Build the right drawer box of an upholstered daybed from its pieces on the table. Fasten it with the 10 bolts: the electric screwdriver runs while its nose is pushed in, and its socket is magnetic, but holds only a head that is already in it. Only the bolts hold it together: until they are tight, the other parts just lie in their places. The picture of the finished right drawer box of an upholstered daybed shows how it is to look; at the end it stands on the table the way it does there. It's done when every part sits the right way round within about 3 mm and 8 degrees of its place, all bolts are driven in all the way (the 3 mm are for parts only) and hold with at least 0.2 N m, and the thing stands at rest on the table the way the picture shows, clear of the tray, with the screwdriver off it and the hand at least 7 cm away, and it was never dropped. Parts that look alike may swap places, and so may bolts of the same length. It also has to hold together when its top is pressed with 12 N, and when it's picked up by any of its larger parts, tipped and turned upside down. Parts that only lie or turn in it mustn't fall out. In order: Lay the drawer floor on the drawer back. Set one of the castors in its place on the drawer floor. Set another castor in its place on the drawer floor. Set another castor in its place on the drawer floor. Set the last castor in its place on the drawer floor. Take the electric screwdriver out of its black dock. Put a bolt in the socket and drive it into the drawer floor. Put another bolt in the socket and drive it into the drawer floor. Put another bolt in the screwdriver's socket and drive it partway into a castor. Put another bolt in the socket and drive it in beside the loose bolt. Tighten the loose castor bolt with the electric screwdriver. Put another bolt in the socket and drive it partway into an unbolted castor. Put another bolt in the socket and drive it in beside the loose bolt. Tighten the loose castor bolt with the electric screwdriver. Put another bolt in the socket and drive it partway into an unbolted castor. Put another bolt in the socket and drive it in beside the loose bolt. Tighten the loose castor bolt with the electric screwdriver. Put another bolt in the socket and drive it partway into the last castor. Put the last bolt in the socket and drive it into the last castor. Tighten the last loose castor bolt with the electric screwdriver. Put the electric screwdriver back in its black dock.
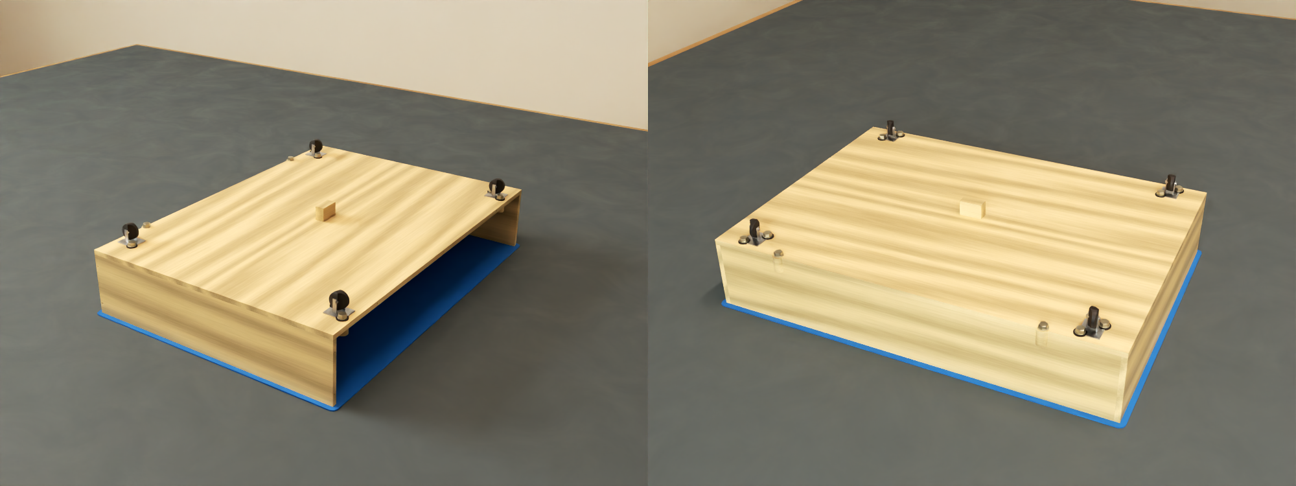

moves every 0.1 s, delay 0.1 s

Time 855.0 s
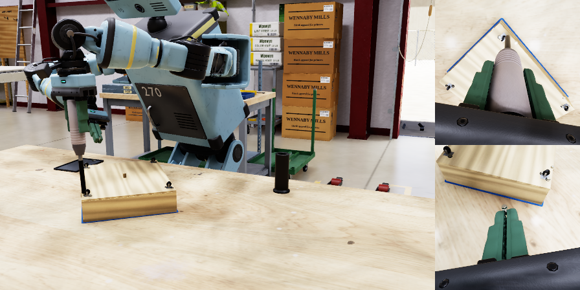C512 R404574594541555427425476439001e324529684 L418549501504600495422506562033e482509541

L500506499
hold
L500503500
hold
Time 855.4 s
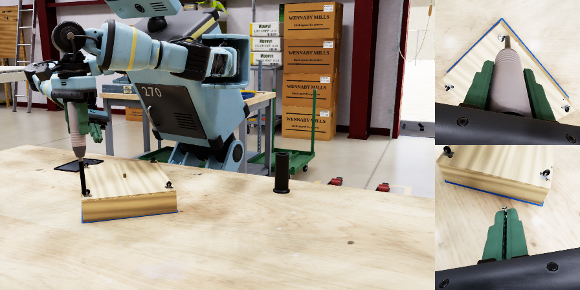C512 R404574594541555427425476439001e324529684 L418550501504600496422506562033e482509541

L500504499
hold
hold
hold
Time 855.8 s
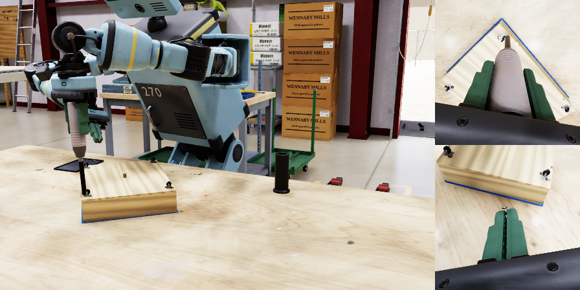C512 R404574595541555427425476439001e324529684 L418550501504600495422506562033e482510541

hold
L500504499
hold
hold
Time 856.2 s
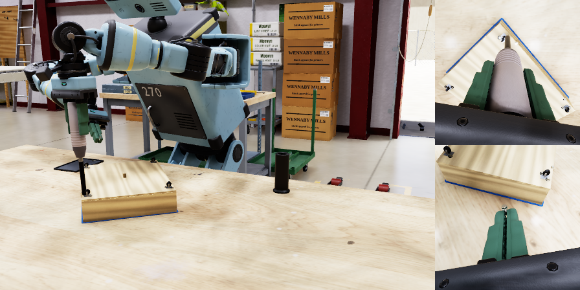C512 R404574595541555427425476439001e324529684 L418550501504600496422506562033e482510541

hold
L500504500
hold
hold
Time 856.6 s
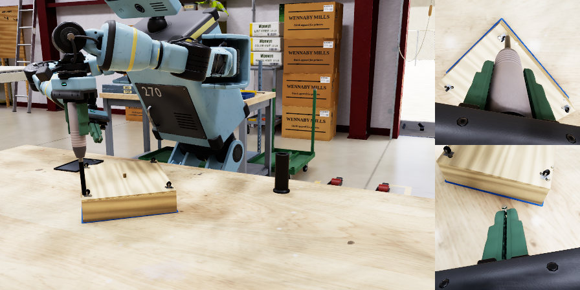C512 R404574595541555427425476439001e324529684 L418550501504600495422506562033e482510541

hold
hold
hold
hold
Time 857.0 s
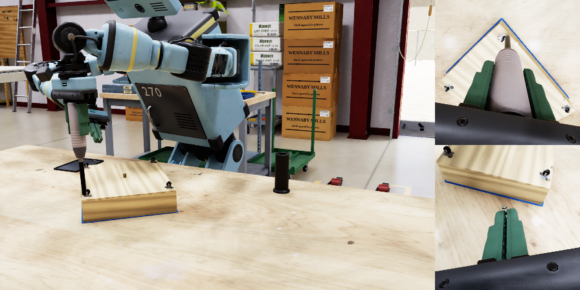C512 R404574595541555427425476439001e324529684 L418551501504600495422506562033e482510541

L500503500500501499500
hold
hold
hold
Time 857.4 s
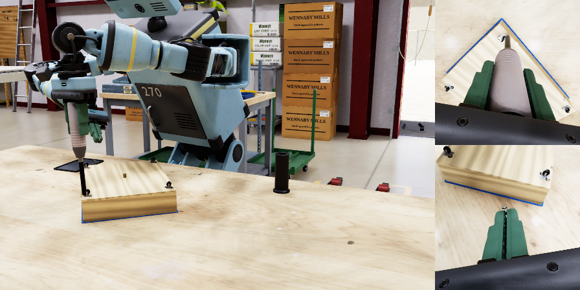C512 R403574595541555427425476439001e324529684 L418550501504600495422506562033e482510541

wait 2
L499493500
L497471500e493482503
Re500500500 L496462501
L498474502e495486504
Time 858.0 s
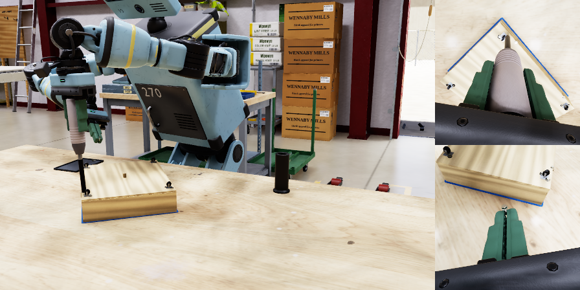C512 R404575594541555428425476439001e323529684 L417546501504600496422506562033e480507541

R500499500e501497500
Le500505499
Re501497500
Le500504500
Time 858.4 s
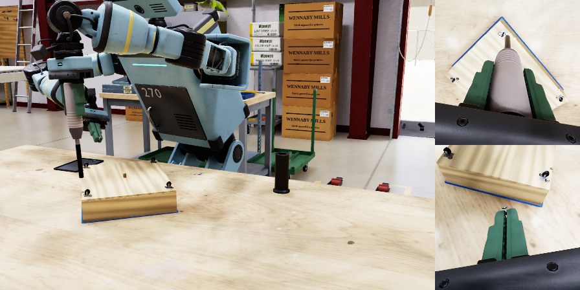C512 R403574594541555427425476439001e323529684 L416539501504600495422506562033e479502543

hold
hold
hold
hold
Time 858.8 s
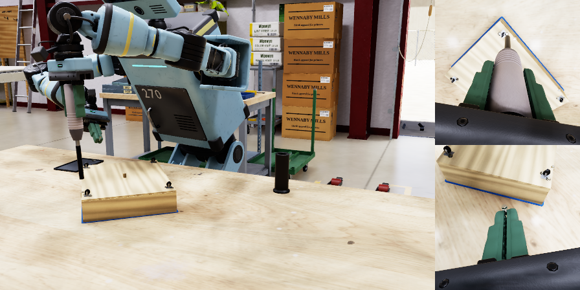C512 R404574594541555427425476439001e323529684 L417540501504600495422506562033e479503542

hold
hold
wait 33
L503500499501500501500
L506501497501500502500
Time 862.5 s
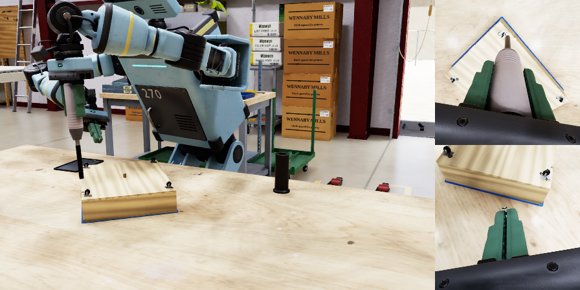C512 R404574594541555428425476439001e323529684 L417540501504600496422506562033e479503542

L511503494502500503500
L515504491503500504500
L515504491503500504500
L511502494503500503500
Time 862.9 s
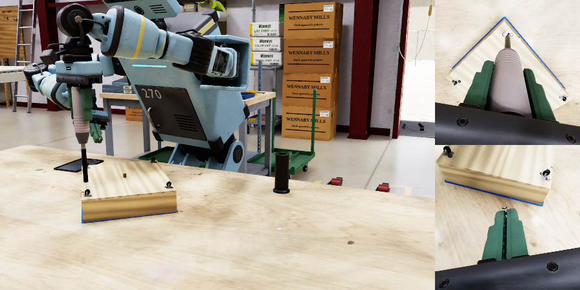C512 R404574594541555428425476439001e323529684 L422542498499600499422500562033e484505541

L506501497502500502500
hold
hold
hold
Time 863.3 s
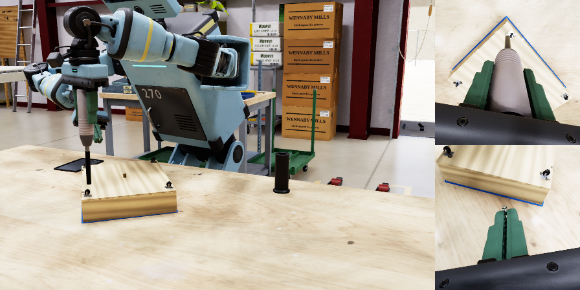C512 R404574594541555428425476439001e323529684 L424542497497600502422496562033e487506540

hold
hold
hold
hold
hold
hold
hold
hold
hold
L500499500
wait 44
L501500499500500501500
L504504498501500503500
L506508497502500503500
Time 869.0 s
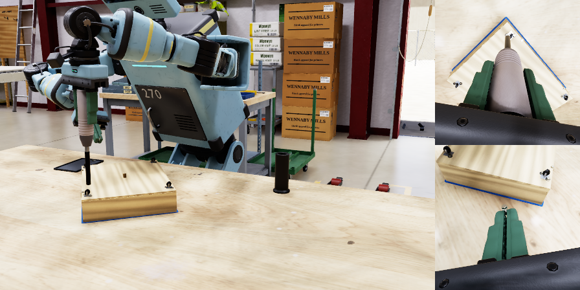C512 R403574594541555428425476439001e323529684 L425543497496600502422496562033e487506540

L505510497502500502500
L502509499501500502500
L500508501
L500505501
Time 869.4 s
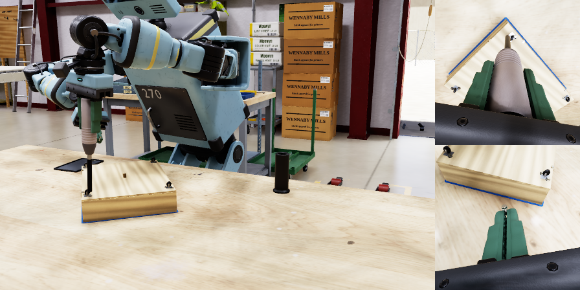C512 R404574594541555428425476439001e323529684 L426548496492600504422491562033e491510539

L500502500
L500502500
L500502501
L500501500
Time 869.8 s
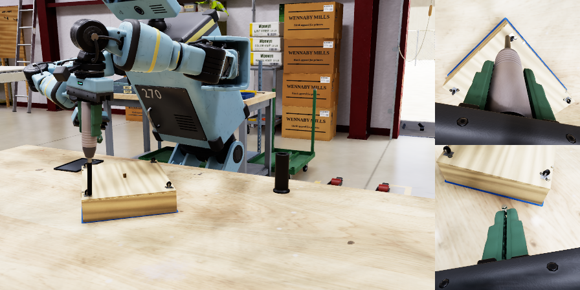C512 R404574594541555428425476439001e323529684 L426549496492600504422491562033e491511539

L500500500
hold
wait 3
L500501500
L500504500
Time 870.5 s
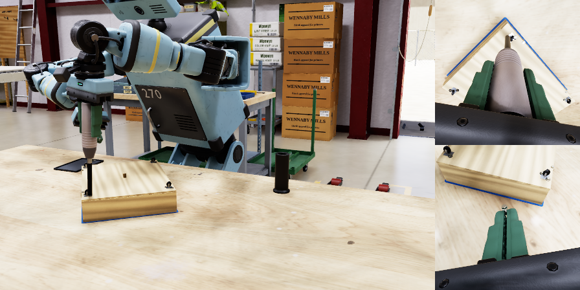C512 R404574594541555428425476439001e323529684 L426550496492600504422491562033e491511539

L500506500
L499506500
L499506500
hold
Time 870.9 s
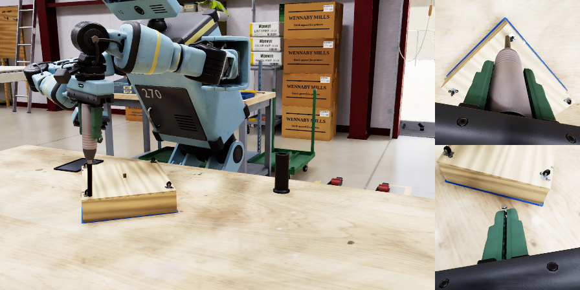C512 R404574595541555427425476439001e323529684 L426550496492600504422491562033e491512539

hold
hold
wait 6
L499503500
L498500501500500498500
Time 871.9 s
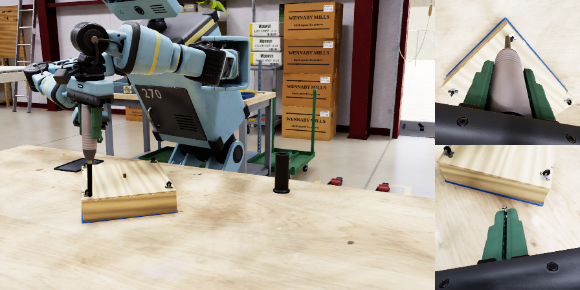C512 R404574595541555427425476439001e323529684 L426551496492600504422491562033e491512539

L496498500500500497500
L495500497502501497500
L498500497
L503500504496500502500
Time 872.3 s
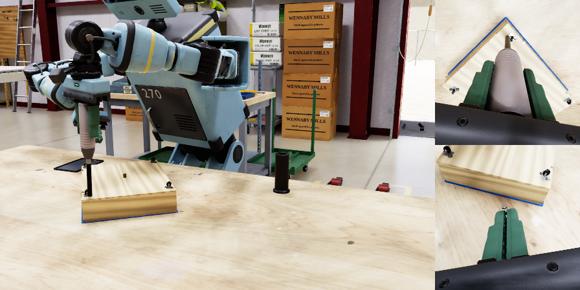C512 R404574594541555427425476439001e323529684 L425550496496600505422493562033e487510540

L505499506495499504500
L500499498501500500500
L495498494504500497500
L500497502498500500500e506496499
